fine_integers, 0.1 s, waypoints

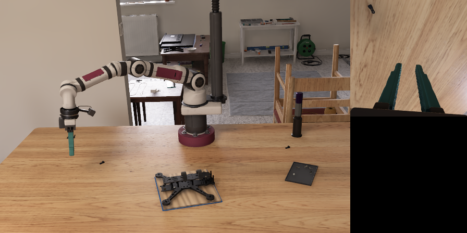R 360 -464 134, 8 -9 -99, 95 31 5, 28. Camera 1703 94 830, -92 -10 -38, -9 99 -6
35969,-46447,13367,17742,24523,-348,2804

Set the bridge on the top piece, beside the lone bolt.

29946,-51257,12700,17571,24723,-396,2607
